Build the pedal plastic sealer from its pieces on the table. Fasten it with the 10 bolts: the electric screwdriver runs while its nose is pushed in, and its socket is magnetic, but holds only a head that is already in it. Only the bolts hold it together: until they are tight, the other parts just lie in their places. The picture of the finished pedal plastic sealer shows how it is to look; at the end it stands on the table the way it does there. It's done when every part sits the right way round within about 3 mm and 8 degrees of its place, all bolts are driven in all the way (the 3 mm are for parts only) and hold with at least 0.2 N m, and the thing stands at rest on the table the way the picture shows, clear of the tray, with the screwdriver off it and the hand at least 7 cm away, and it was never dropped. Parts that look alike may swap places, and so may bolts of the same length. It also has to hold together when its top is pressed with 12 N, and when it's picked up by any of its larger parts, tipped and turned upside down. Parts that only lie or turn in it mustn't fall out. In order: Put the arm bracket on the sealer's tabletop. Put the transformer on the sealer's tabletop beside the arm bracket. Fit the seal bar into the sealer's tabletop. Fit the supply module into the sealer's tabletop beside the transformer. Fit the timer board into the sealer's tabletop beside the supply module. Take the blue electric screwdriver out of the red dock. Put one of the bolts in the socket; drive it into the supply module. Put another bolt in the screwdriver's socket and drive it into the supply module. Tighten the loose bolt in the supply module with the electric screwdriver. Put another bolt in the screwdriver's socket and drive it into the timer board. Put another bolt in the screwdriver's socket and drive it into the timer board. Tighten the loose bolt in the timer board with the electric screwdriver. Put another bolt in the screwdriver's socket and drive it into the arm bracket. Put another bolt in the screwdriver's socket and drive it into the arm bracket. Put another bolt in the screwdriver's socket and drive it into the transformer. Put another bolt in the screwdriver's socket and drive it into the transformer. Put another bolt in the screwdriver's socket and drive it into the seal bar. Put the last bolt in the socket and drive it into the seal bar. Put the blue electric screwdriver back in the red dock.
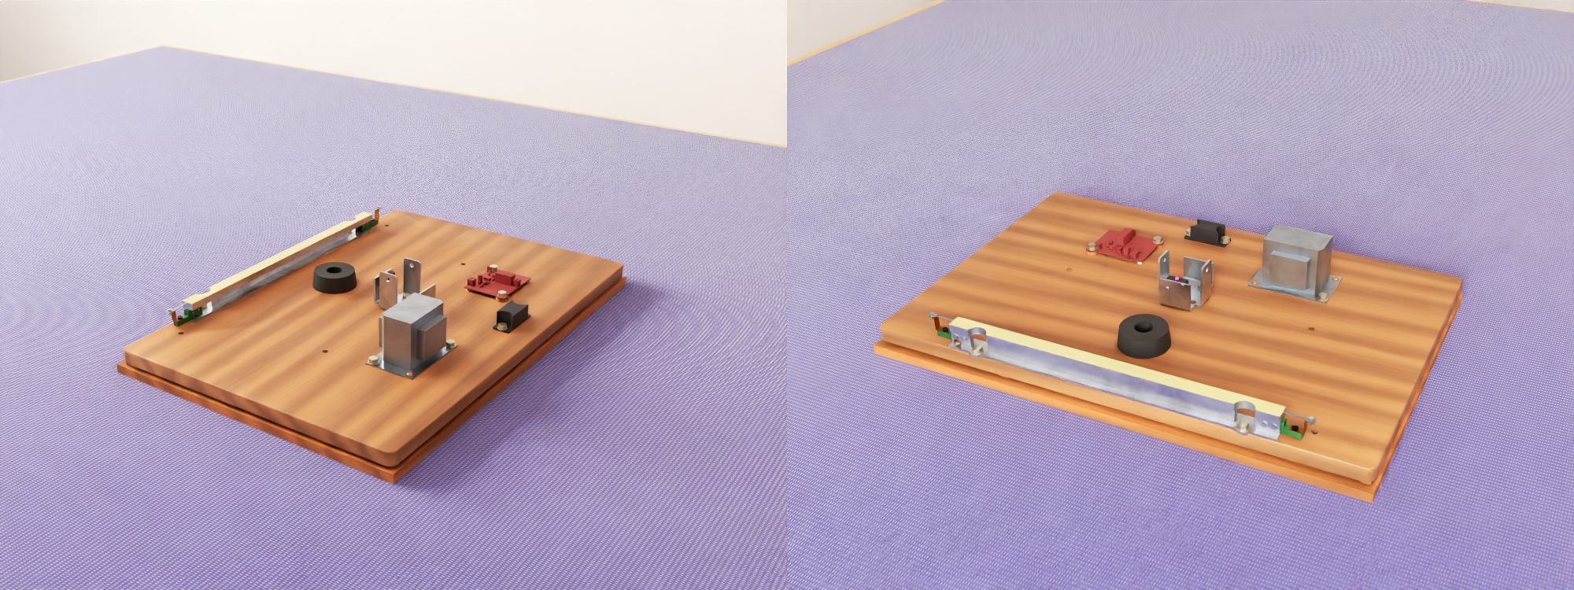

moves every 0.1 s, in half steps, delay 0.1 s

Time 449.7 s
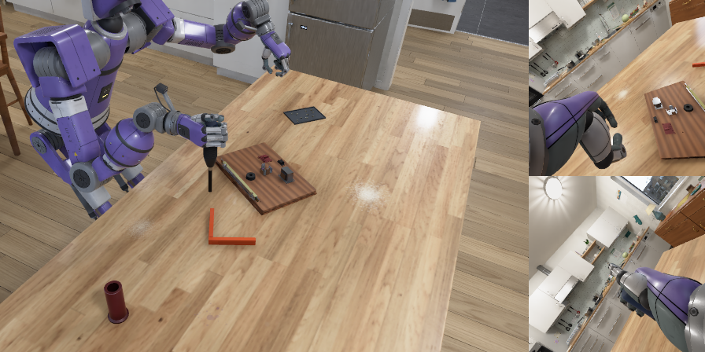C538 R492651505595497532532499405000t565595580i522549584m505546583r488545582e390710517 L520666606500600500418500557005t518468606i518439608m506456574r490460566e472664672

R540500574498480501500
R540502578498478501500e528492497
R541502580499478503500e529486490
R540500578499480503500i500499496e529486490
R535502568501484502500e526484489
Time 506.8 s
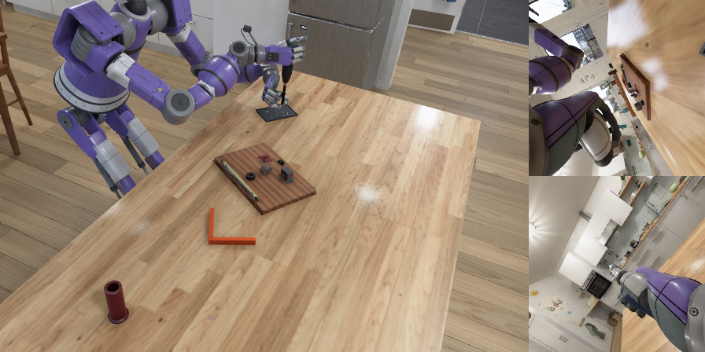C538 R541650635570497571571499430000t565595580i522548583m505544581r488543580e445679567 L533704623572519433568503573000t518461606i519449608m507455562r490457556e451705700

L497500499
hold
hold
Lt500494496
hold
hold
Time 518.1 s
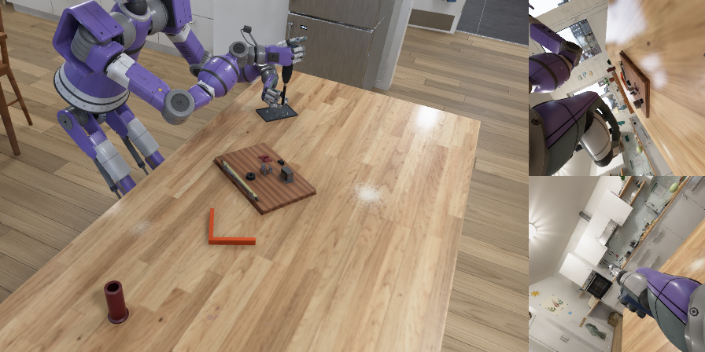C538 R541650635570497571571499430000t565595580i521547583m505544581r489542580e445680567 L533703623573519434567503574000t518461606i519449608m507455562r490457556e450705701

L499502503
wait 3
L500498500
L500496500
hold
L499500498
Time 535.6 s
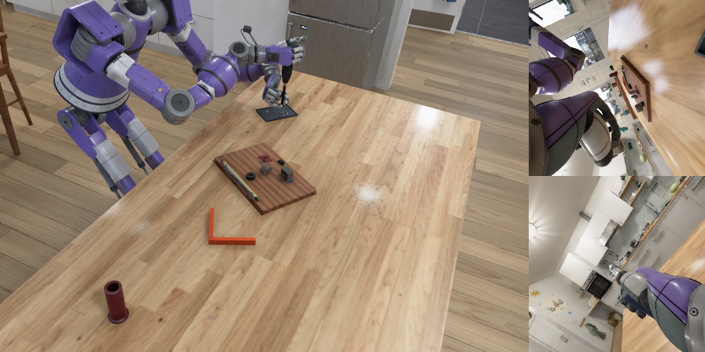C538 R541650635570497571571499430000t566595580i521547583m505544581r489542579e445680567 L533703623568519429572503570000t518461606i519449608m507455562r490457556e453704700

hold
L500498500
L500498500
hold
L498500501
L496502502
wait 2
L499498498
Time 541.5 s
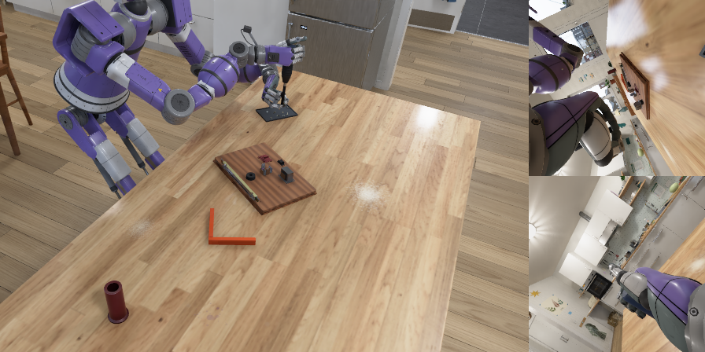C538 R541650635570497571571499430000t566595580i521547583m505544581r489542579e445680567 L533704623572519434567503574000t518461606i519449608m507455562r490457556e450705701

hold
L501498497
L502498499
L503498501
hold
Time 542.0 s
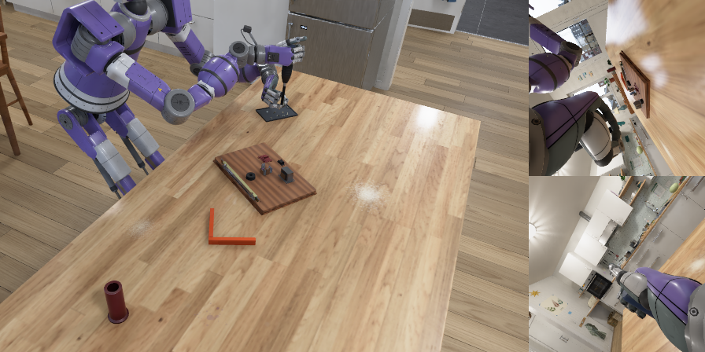C538 R541650635570497571571499430000t566595580i521547583m505543581r489542579e445679567 L533703623572519434567503574000t518461606i519449608m507455562r490457556e451705701

L503498501
L502500504
L502500504
L500500504
L499498503
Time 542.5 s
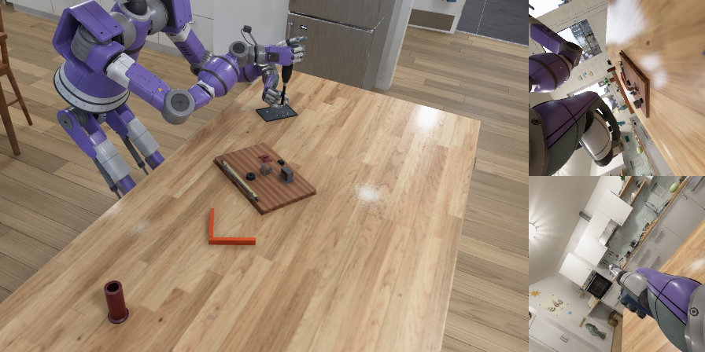C538 R541650635570497571571499430000t566595580i521547583m505543581r489542579e445679567 L534703623572519434567503574000t518461606i519449608m507455562r490457556e451704702

L497498504
L496498502
Rr500499497 L496500500
hold
L496500497
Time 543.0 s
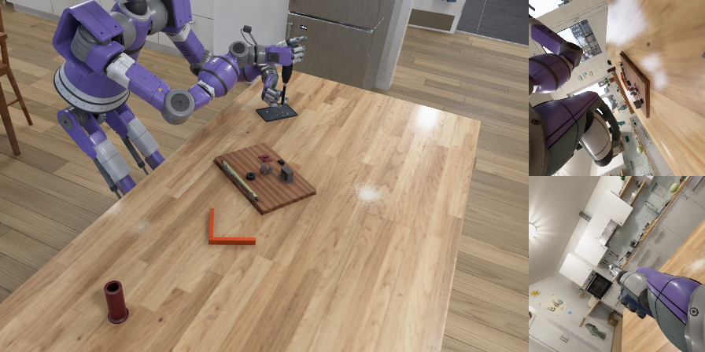C538 R541650635570497571571499430000t566595580i521547583m505543581r489541579e445679567 L533703624572519434567503574000t518461606i519449608m507455562r490457556e450704702

hold
L498498496
hold
L500498496
L503500496
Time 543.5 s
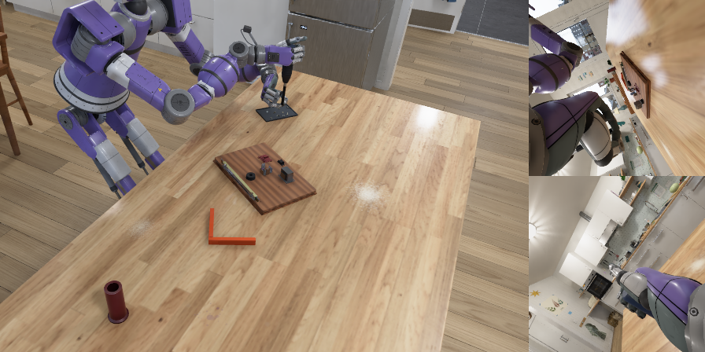C538 R541650635570497571571499430000t566595580i521547583m505543581r489541579e445679567 L533703623572519434567503574000t518461606i519449608m507455562r490457556e450705702

L504500498
L504500498
L504498500
hold
L501498502
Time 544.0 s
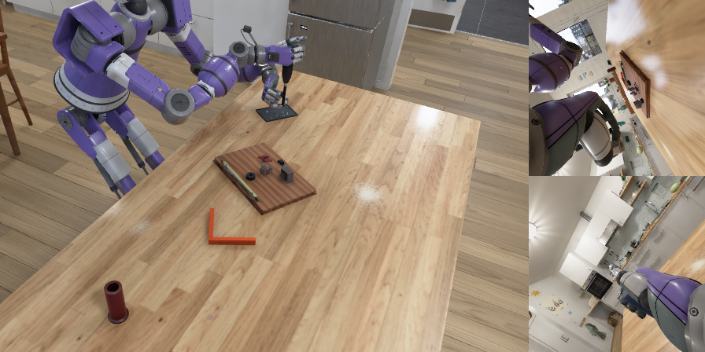C538 R541650635570497571571498430000t566595580i521546583m505543581r489541579e445679567 L533703623572519434567503574000t518461606i519449608m507455562r490457556e451704701

L497498504
hold
hold
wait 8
L499500498
L501504497
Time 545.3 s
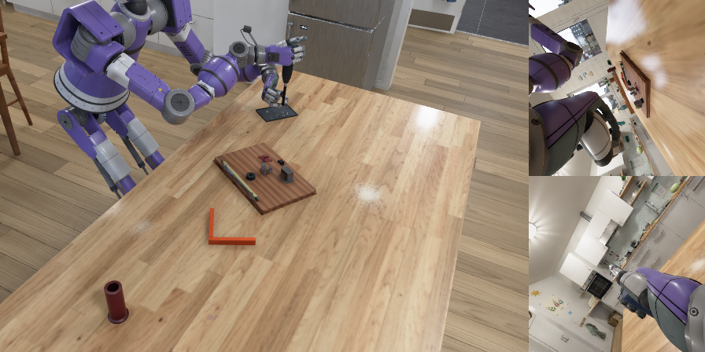C538 R541650635570497571571498430000t566595580i521546583m505543581r489541579e445679567 L533703623572519434567503574000t518461606i519449608m507455562r490457556e451704702

hold
L502502499
hold
hold
hold
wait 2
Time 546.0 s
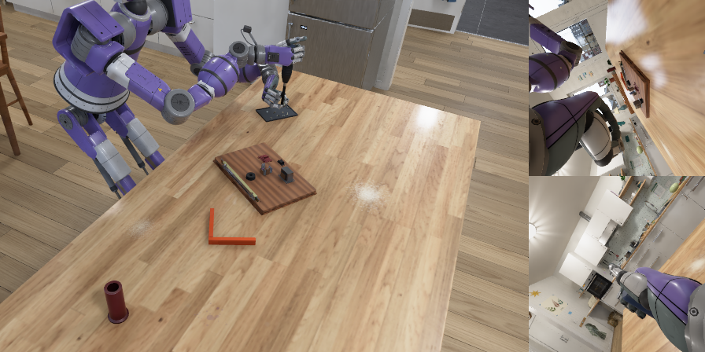C538 R541650635570497571571499430000t566595580i521547583m505543581r489541579e445679567 L533703623572519434567503574000t518461606i519449608m507455562r490457556e451705701

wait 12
Lt500494497
hold
hold
hold
L500500500500498500500
L499500498500486500500
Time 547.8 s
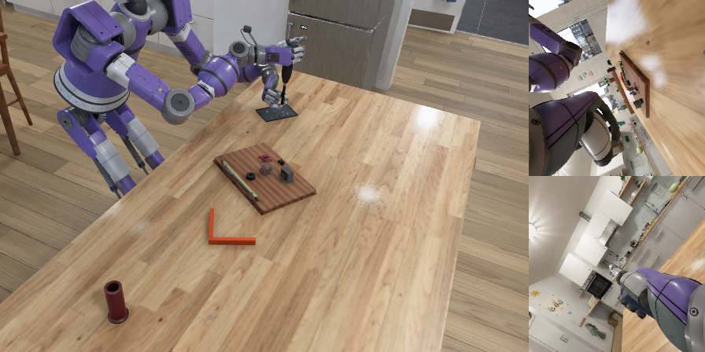C538 R541650635570497571571499430000t566595580i521547583m505543581r489541579e445679567 L533703623573519434567503574000t518461606i519449608m507455562r490457556e451705701

L499500498500472500500
L497496499500476500500
L498494501
hold
hold
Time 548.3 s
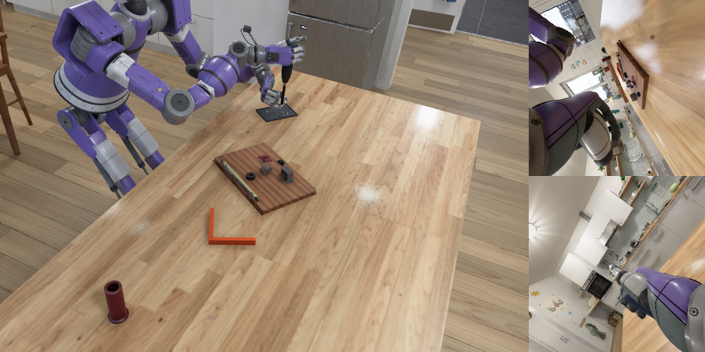C538 R541650635570497571571499430000t566595580i521547583m505543581r489541579e445679567 L534703623581520445556503583000t518460606i519449608m507455562r490457556e446706702

L500500500
L499502498
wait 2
L500498500
hold
L500496500
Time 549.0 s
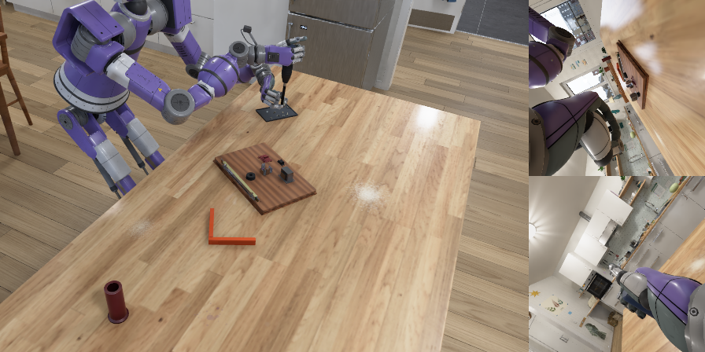C538 R541650635570497571571499430000t566595580i521547583m505543581r489541579e445679567 L534703623581519445556503583000t518460606i519449608m507455562r490457556e446706702

L500498500
L501500502
L501502502
L501502502
hold
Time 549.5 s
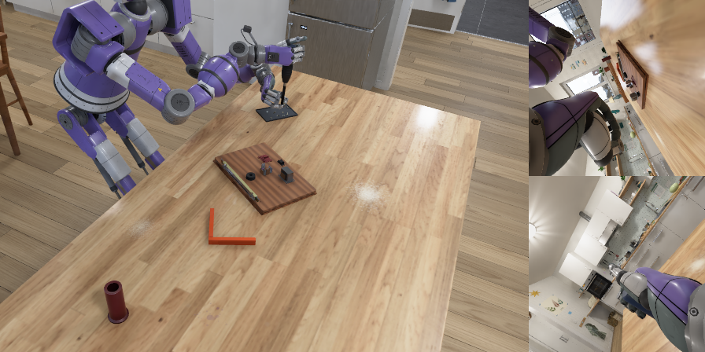C538 R541650635570497571571499430000t566595580i521547583m505543581r489541579e445679567 L534703623581519445556503583000t518460606i519449608m507455562r490457556e446706702

L498498501
L498496501
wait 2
L500500500
L497502499
hold
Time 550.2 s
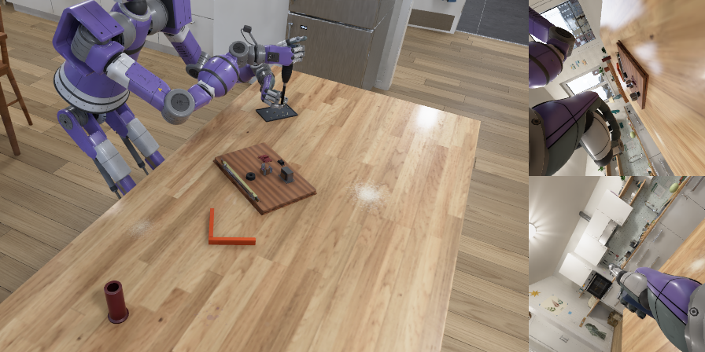C538 R541650635570497571571499430000t566595580i521547583m505543581r489541579e445679567 L534703623581519445556503583000t518460606i519449608m507455562r490457556e446706702

hold
hold
L497496499
hold
L500498500
hold
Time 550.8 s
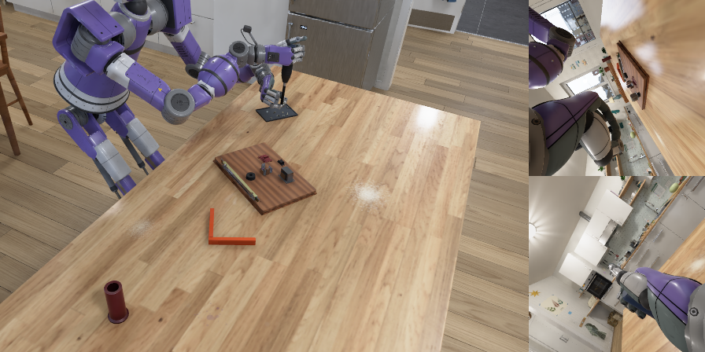C538 R541650635570497571571499430000t566595580i521547583m505543581r489541579e445679567 L533703623581519445556503583000t518460606i519449608m507455562r490457556e446706702

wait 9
L500500500
L502502499
hold
L500502500
hold
hold
hold
Li501506496
hold
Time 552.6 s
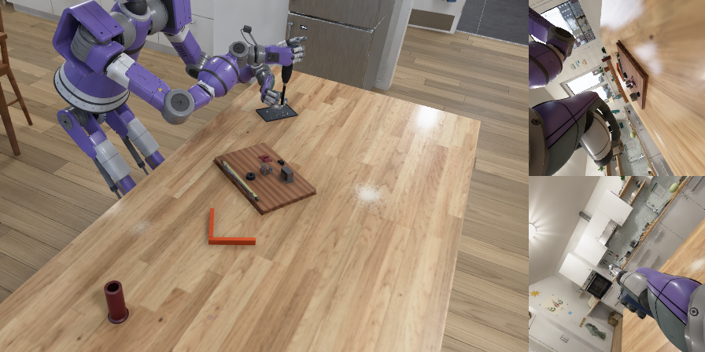C538 R541650635570497571571499430000t566595580i521547583m505543581r489541579e445680567 L534704623581519445556503583000t518460606i519449608m507455562r490457556e446706702

hold
hold
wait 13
L501500502500508500500
L498502505500536500500
L498500510500554500500
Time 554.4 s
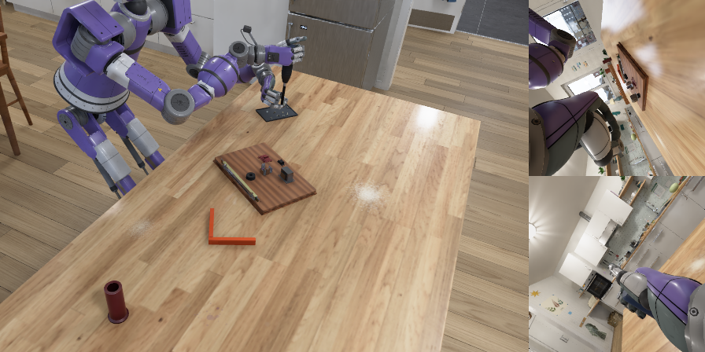C538 R541650635570497571571499430000t566595580i521547583m505543581r489541579e445680567 L533704623575520437564503577000t518461606i519449608m507455562r490457556e449705702

L497496508499540498500
hold
L495500496
hold
L498500496
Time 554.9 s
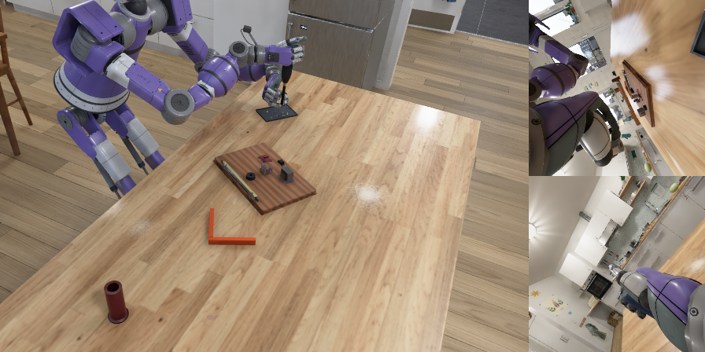C538 R541650635570497571571499430000t566595580i521546583m505543581r489541579e445680567 L532703623563519425577502564000t518461606i519449608m507455562r490457556e455702701

L501500497
hold
Rm500500495 L501498497
L501500497
L502500499
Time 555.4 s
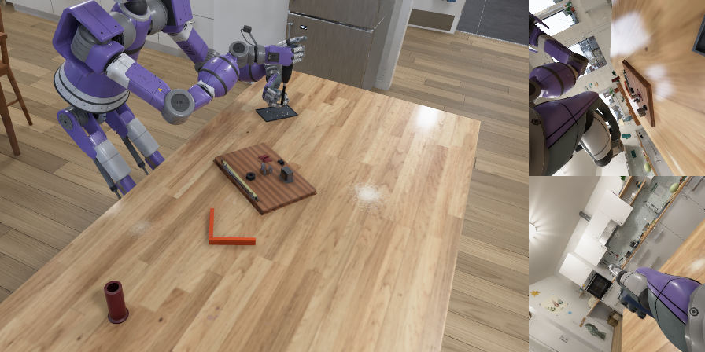C538 R541650635570497571571499430000t566595580i521546583m505543581r489541579e445679567 L532703622563519425577502564000t518461606i519449608m507455562r490457556e455702701

Rr500499497 L503500501
hold
L501498502
hold
L501498502
L499500503
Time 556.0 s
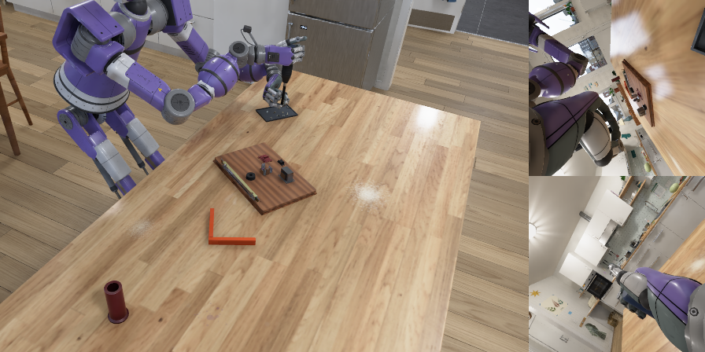C538 R541650635570497571571499430000t566595580i521546583m505543581r489541579e445679567 L533703623563519425576502564000t518461606i519449608m507455562r490457556e456702701

hold
L496498502
hold
L496498500
L497500499
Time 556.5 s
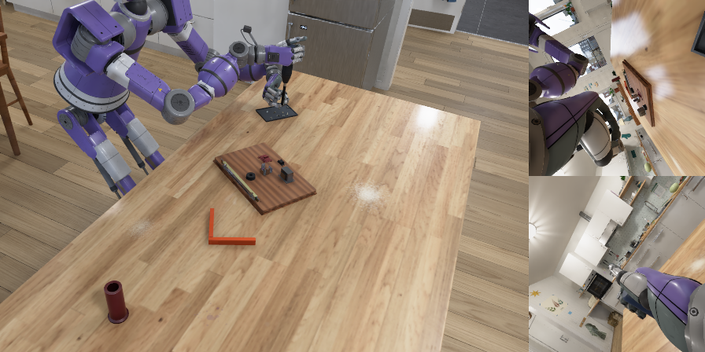C538 R541650635570497571571499430000t566595580i521546583m505543581r489541579e445679567 L533703623563519425576502564000t518461606i519449608m507455562r490457556e455702701

hold
L499500498
hold
L501500497
hold
L503500501
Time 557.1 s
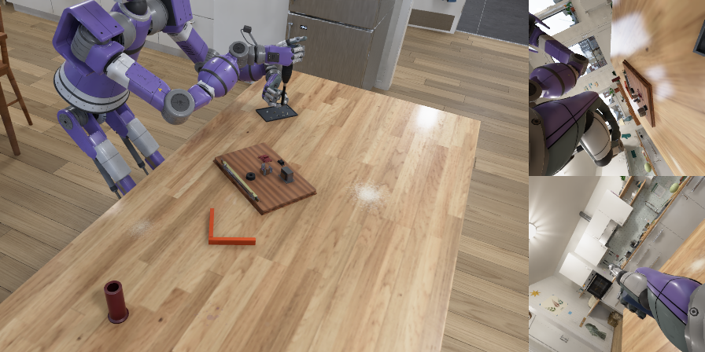C538 R541650635570497571571499430000t566595580i521546583m505543581r489541579e445679567 L532703623563519425576502564000t518461606i519449608m507455562r490457556e455702701

hold
L501500502
hold
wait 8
L500502500
L502502499
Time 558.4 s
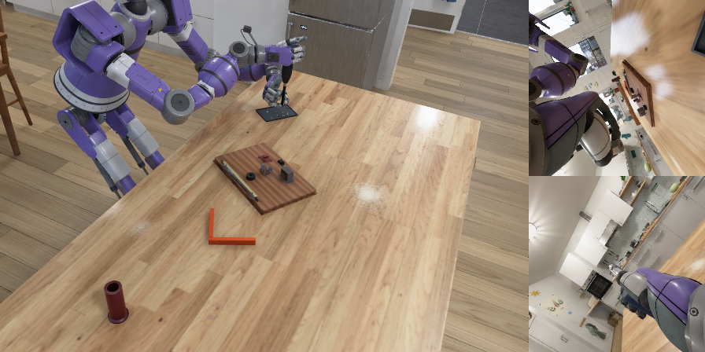C538 R541650635570497571571499430000t566595580i521546583m505543581r489541579e445679567 L533703623563519425576502564000t518460606i519449608m507455562r490457556e455702701

hold
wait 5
Lt501495497
hold
hold
hold
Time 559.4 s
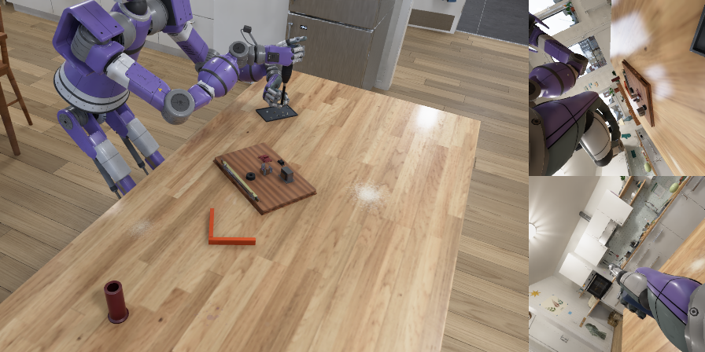C538 R541650635570497571571499430000t566595580i521546583m505543581r489541579e445679567 L533703623563519425576502564000t518461606i519449608m507455562r490457556e456702701

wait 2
L500498500500494500500
L500496500500488500500
L498496501500486500500
L498496501500490500500
L498498501500498500500
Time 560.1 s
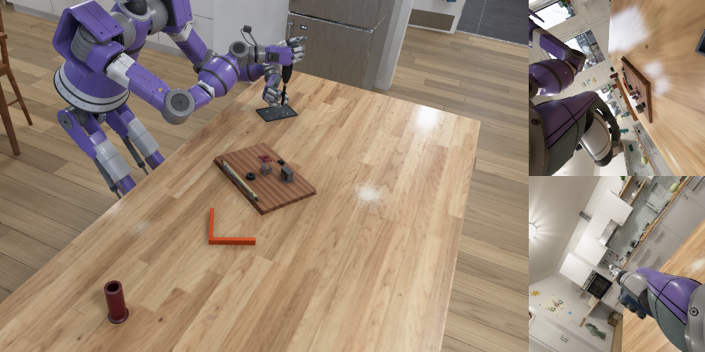C538 R541650635570497571571499430000t566595580i521546583m505543581r489541579e445679567 L533703623568519429572502570000t518461606i519449608m507455562r490457556e452703702

L500498500500504500500
L500500500500510500500
L500500500500516500500
L499500498500518500500
L499498498500516500500
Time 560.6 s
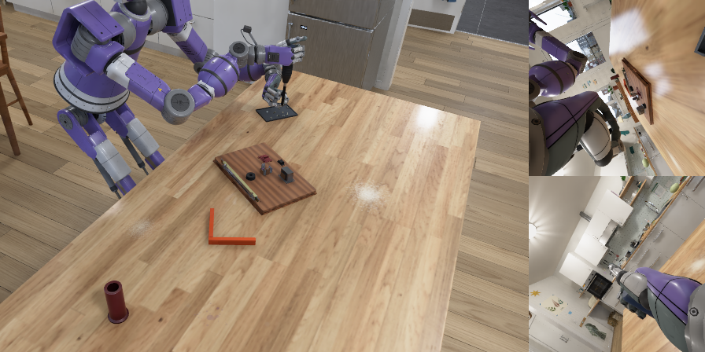C538 R541650635570497571571498430000t566595580i521546583m505543581r489541579e445679567 L533703623563519424577502564000t518461606i519449608m507455562r490457556e456702701

L499500498500514500500
L502500499
hold
L502500499500496500500
L502500499501490502500
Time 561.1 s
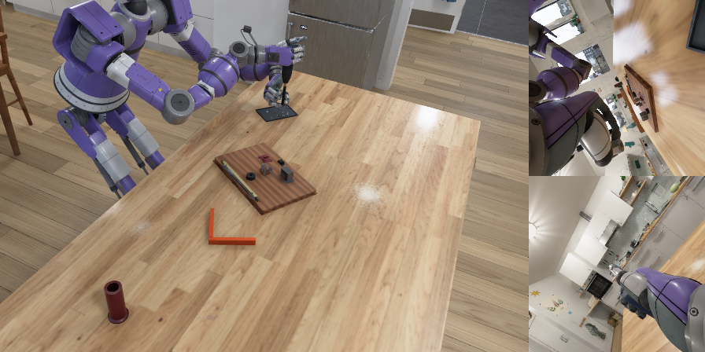C538 R541650635570497571571498430000t566595580i521546583m505543581r489541579e445679567 L533703623557519420581502558000t518461606i519449608m507455562r490457556e459701700

L500498500500486500500
L498498501500490500500
Ri501500495
hold
hold
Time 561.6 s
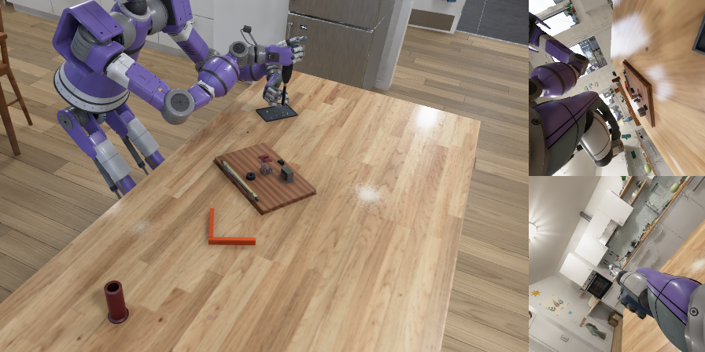C538 R541650635570497571571498430000t566595580i522546583m505543581r489541579e445679567 L533703623563519424577502564000t518461606i519449608m507455562r490457556e456702701

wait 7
L499500498
L501502497
hold
L501502497
hold
